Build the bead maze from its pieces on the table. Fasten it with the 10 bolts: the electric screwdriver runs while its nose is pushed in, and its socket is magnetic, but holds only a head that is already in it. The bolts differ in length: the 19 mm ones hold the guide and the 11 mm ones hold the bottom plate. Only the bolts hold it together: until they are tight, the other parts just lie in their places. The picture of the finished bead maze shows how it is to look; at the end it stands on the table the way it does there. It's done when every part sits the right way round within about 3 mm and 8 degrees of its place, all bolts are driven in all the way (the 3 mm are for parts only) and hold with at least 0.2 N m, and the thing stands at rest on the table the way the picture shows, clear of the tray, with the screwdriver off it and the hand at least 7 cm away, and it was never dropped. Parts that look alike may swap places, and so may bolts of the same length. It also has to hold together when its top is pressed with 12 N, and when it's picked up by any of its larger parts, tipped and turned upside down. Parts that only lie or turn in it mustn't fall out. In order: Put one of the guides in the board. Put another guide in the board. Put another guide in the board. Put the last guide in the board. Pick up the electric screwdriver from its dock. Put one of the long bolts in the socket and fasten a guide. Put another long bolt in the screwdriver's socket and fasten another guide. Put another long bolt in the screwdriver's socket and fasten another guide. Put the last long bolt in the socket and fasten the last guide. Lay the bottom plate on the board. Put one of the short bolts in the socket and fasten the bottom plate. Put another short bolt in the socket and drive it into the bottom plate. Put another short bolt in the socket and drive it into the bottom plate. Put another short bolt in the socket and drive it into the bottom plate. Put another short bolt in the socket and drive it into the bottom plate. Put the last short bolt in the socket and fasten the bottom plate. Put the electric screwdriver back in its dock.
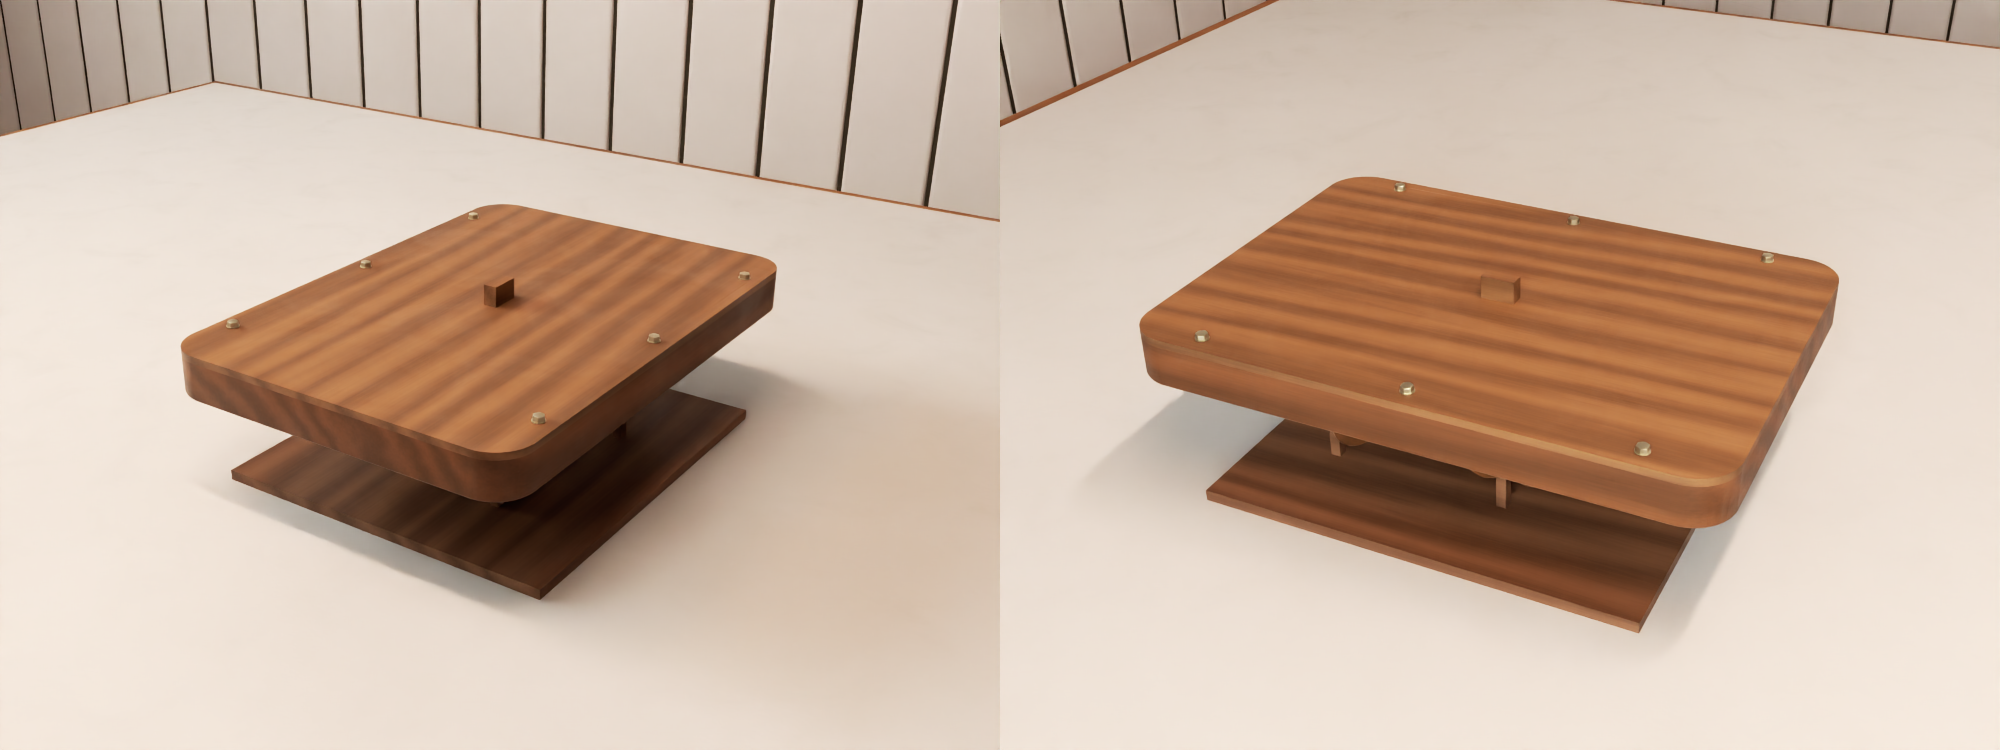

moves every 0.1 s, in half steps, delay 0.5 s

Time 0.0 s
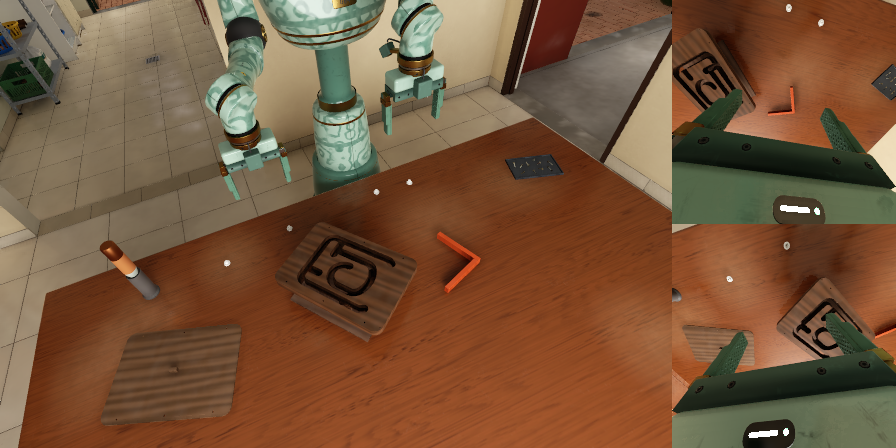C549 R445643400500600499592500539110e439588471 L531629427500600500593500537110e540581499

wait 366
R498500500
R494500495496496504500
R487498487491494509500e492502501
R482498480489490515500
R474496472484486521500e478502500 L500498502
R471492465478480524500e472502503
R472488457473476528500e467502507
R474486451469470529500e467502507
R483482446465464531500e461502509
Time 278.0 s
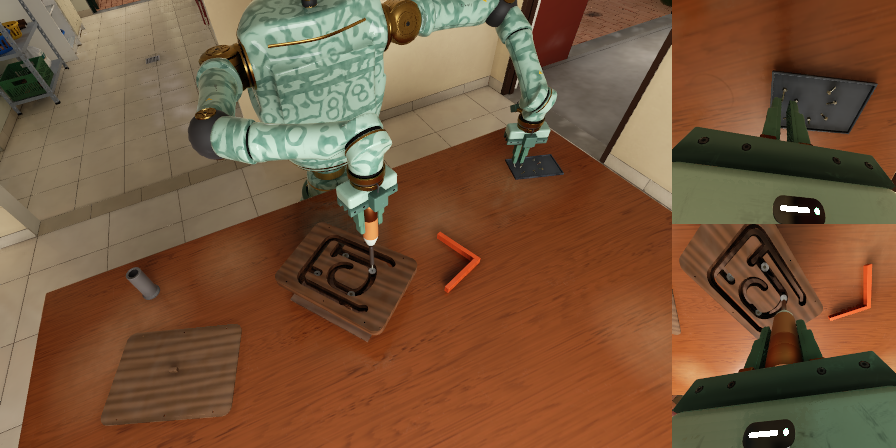C549 R504654375500600499583500556034e433601392 L624709480501600500600499493010e606614538

R500500500
R500502500
hold
R502502502
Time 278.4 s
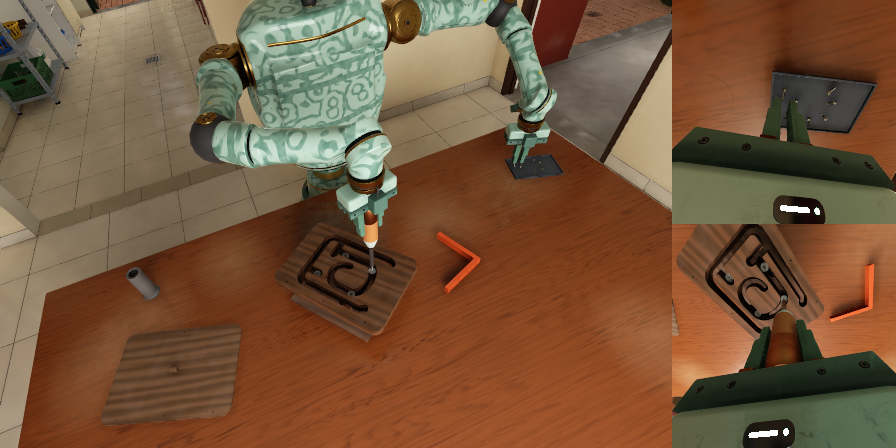C549 R504656375500600499583500556034e433602392 L624709480501600500600499493010e606614538

R500504502
R500504504
R497504506
hold
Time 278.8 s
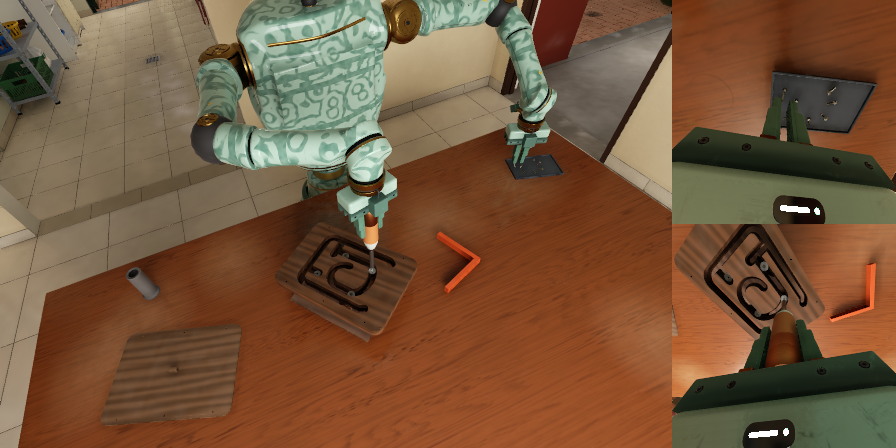C549 R504656375500600499583500556034e433603392 L624709480501600500600499493010e606614538

hold
hold
hold
hold
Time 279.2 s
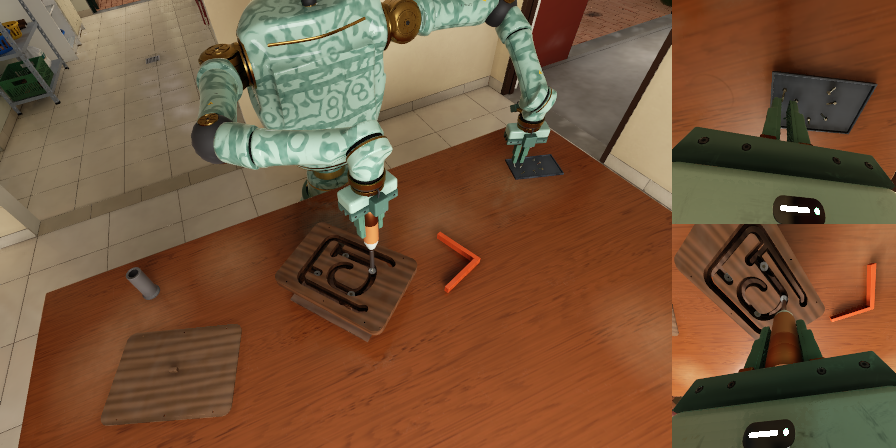C549 R504657375500600498583501556034e433603392 L624709480501600500600499493010e606614538

hold
R500498504
R498492504
R498484504
R498476502
R500474502
R500478502
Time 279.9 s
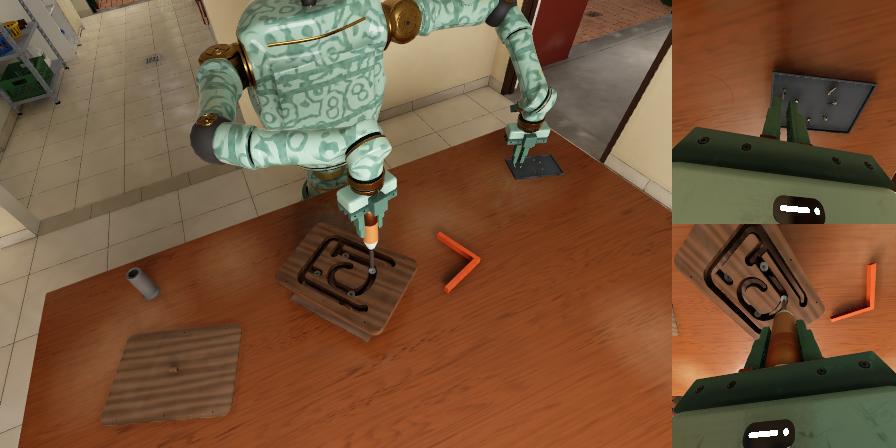C549 R504657375500600498583501556034e433603392 L624709480501600500600499493010e606614538

R500484500
R500490500
hold
hold
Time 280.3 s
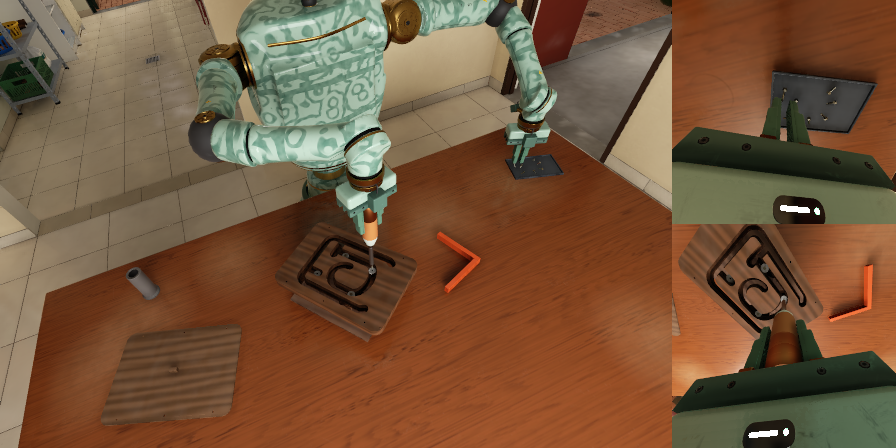C549 R503653376500600499583500556034e433601392 L624709480501600500600499493010e606614538

hold
hold
hold
hold
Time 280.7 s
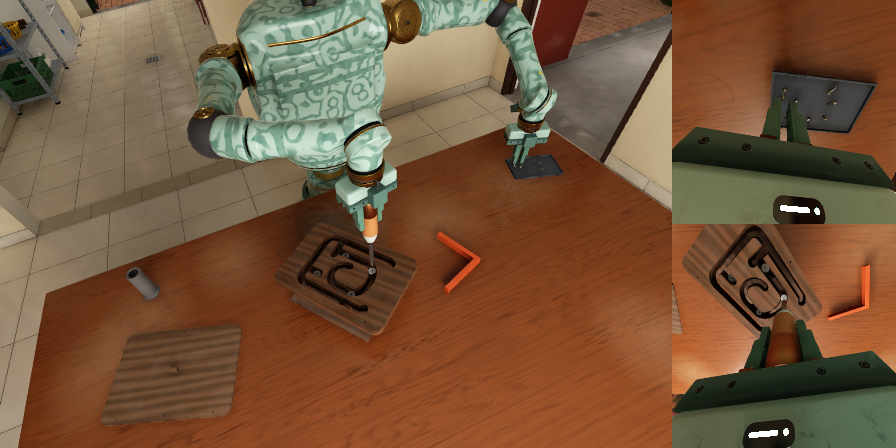C549 R504651376500600499583500556034e433599393 L624709480501600500600499493010e606614538

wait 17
R498502500
R498510500
R498514500
R498510500
R500506500
R500504500
R500504500
R500502502
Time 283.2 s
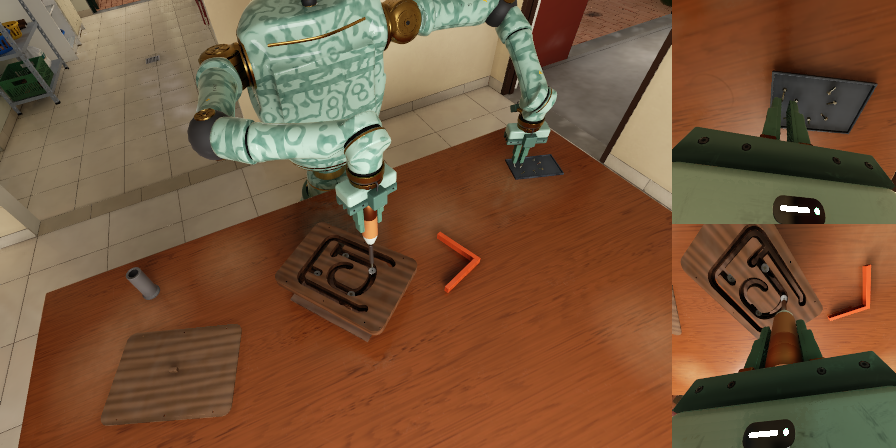C549 R504653375500600499583500556034e433601392 L624709480501600500600499493010e606614538

R500502502
R500502502
R500502502
R500500502
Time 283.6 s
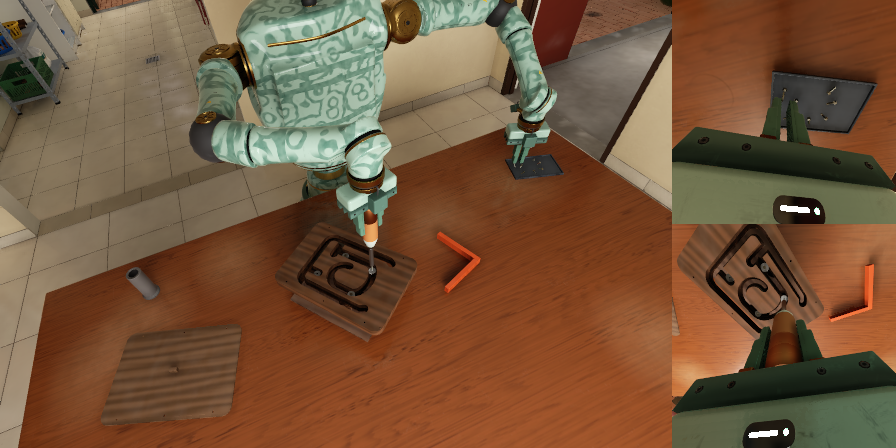C549 R504655375500600499583500556034e433602392 L624709480501600500600499493010e606614538

R500500500
R500500500
R500500502
R499500506
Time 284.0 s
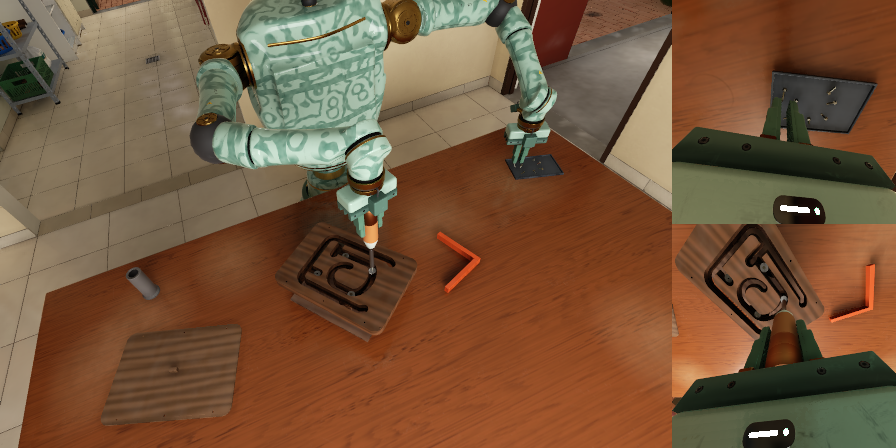C549 R504656375500600499583500556034e433602392 L624709480501600500600499493010e606614538

hold
hold
hold
hold
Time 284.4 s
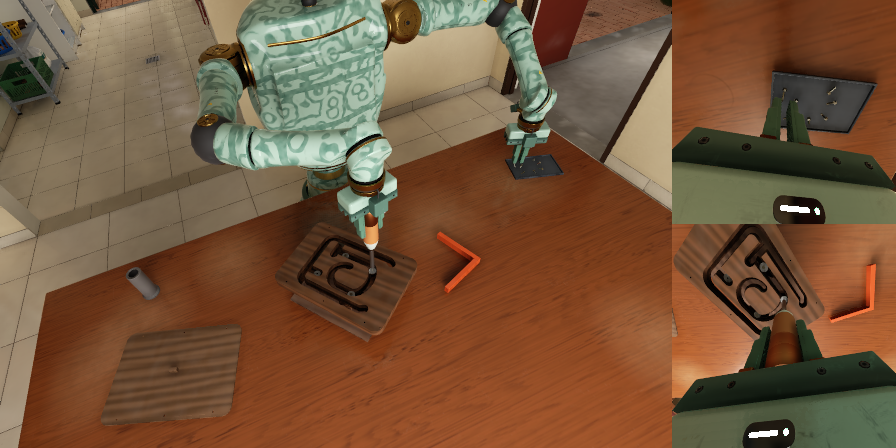C549 R504657375500600499583500556034e433603392 L624709480501600500600499493010e606614538

hold
hold
hold
R500500502
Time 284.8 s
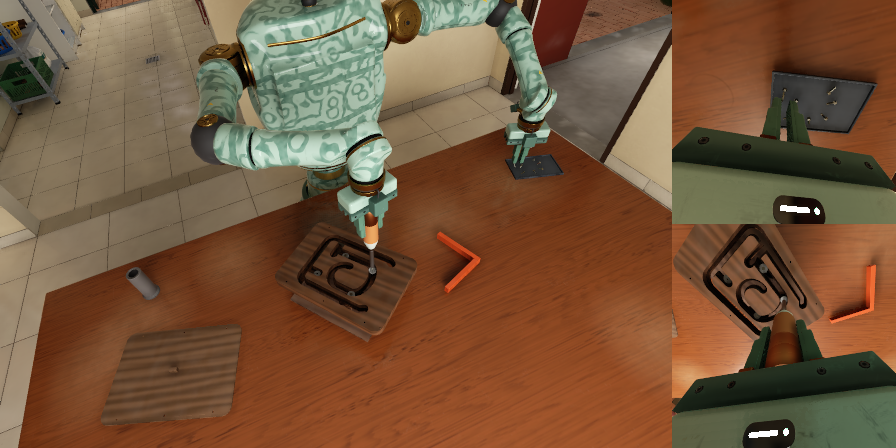C549 R504657376500600499583500556034e433603392 L624709480501600500600499493010e606614538

R500504502
R498508502
R498508502
R500508500
R500508500
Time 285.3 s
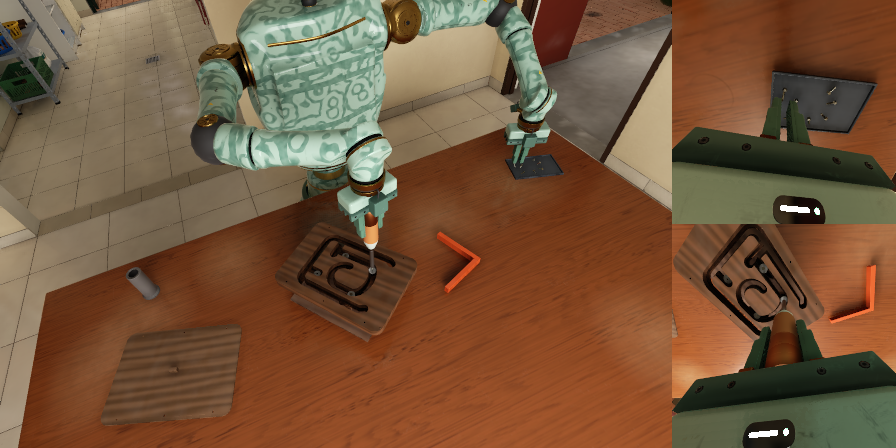C549 R504657376500600499583500556034e433603392 L624709480501600500600499493010e606614538

hold
hold
R500506500
hold
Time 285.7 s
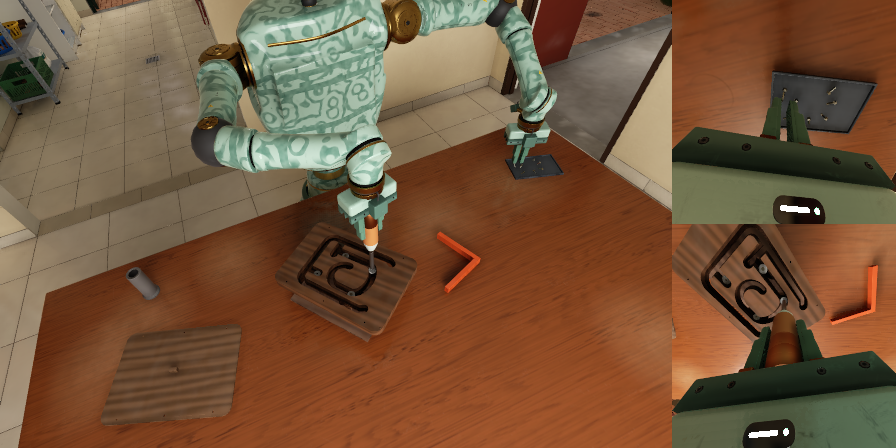C549 R504659376500600499583500556034e433604392 L624709480501600500600499493010e606614538

hold
hold
hold
hold
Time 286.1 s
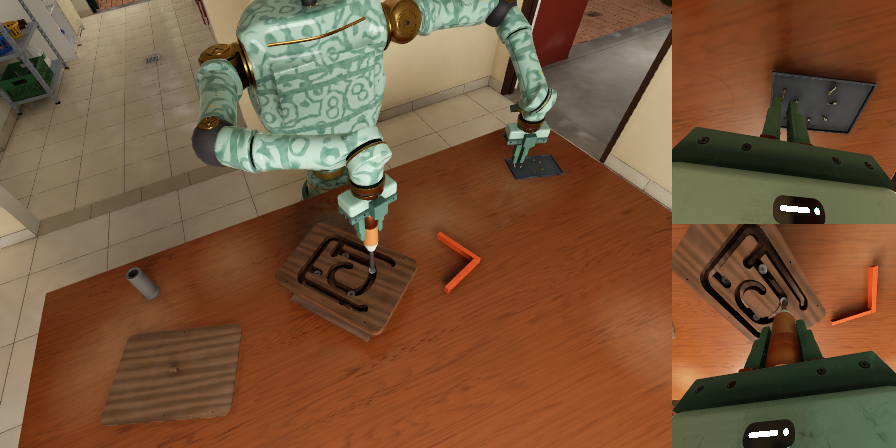C549 R504660376500600500583500556034e433605392 L624709480501600500600499493010e606614538

Re498494500
hold
R500506500
hold
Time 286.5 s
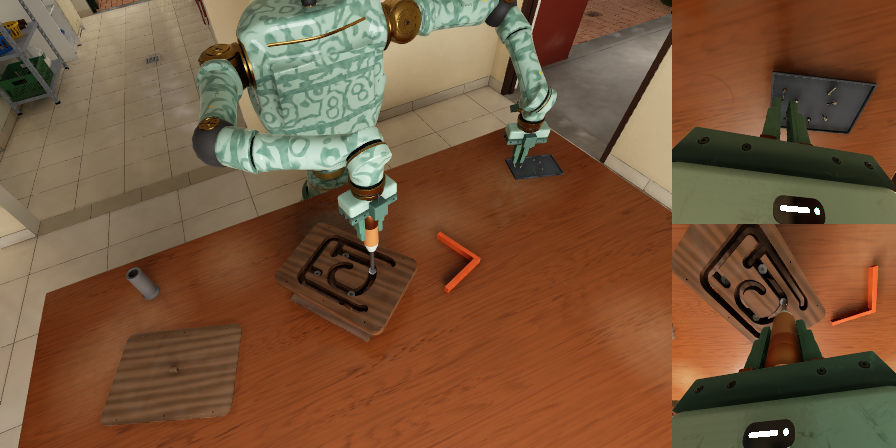C549 R504660376500600499583501556034e433605392 L624709480501600500600499493010e606614538

hold
R500506502
hold
hold
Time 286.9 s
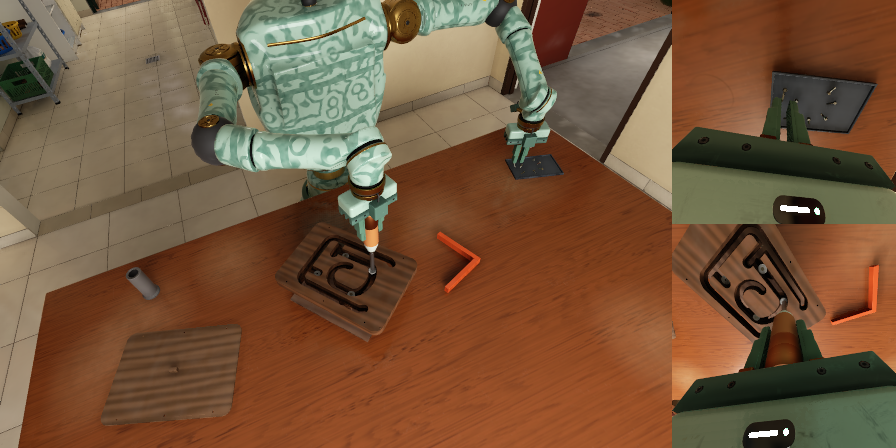C549 R504660376500600499583500556034e433604392 L624709480501600500600499493010e606614538

R498506498
R498508500
hold
hold
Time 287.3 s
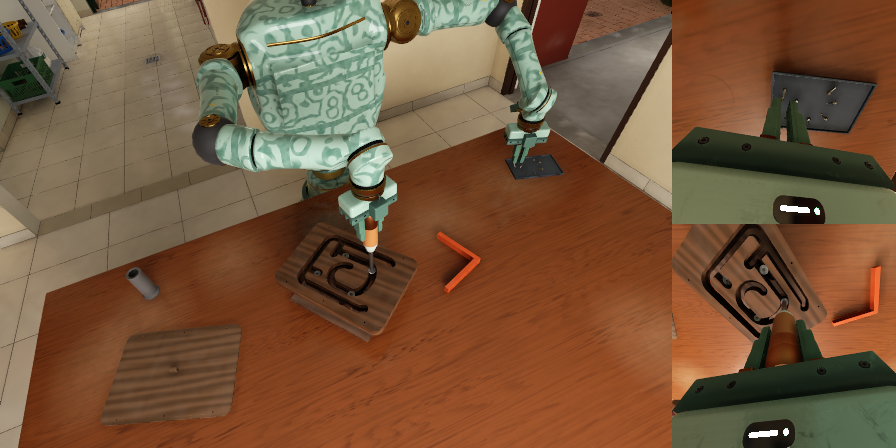C549 R504660376499600500583501556034e434604393 L624709480501600500600499493010e606614538

R500508500
R500506500
hold
R502506502
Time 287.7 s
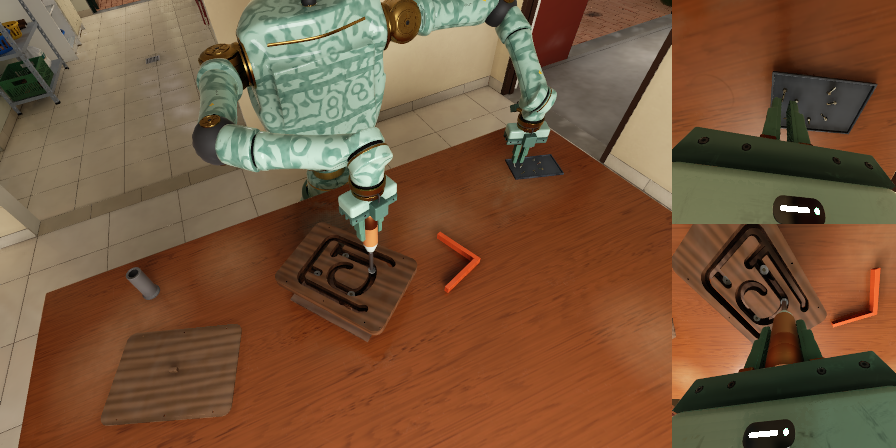C549 R504661376499600500582501558034e434604392 L624709480501600500600499493010e606614538

R502508498
hold
hold
hold
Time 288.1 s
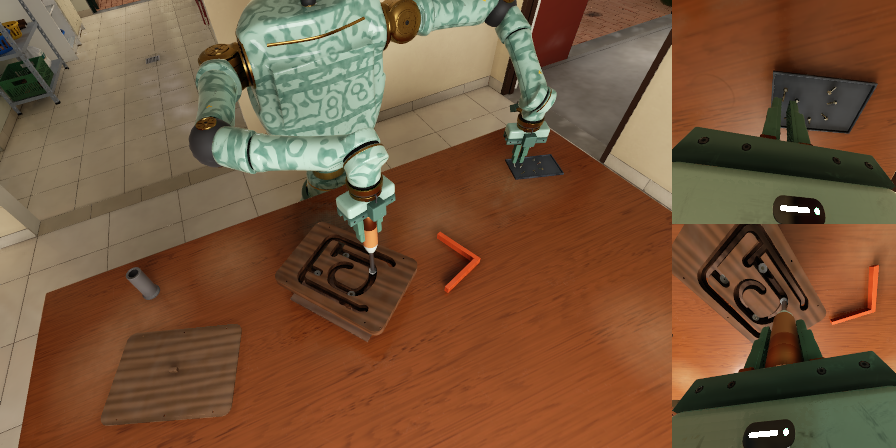C549 R503661376501600498582500557034e432605392 L624708480501600500600499493010e606614538

hold
hold
hold
hold
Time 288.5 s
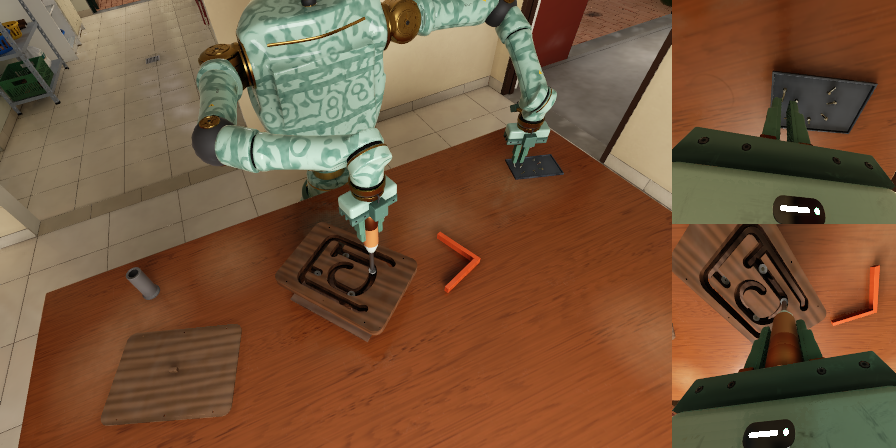C549 R504661376500600499583501556034e433604392 L624709480501600500600499493010e606614538

hold
hold
R500508500
hold
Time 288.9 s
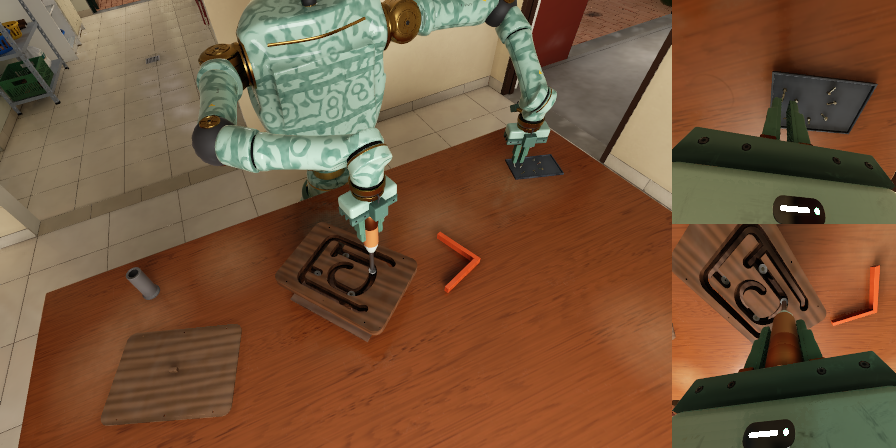C549 R504661376500600499583501556034e433604392 L624709480501600500600499493010e606614538

hold
hold
hold
hold
